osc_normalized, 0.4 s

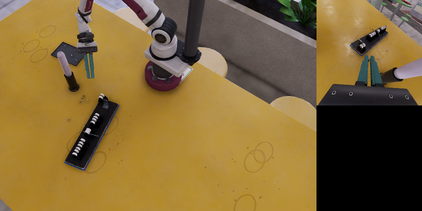R 246 -201 858, 57 59 -58, 79 -58 18, 6. Camera 673 495 1875, -41 -32 -85, -62 79 0

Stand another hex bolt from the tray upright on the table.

[0.201, 0.101, -0.162, 0.356, -0.146, -0.525, 1.00]
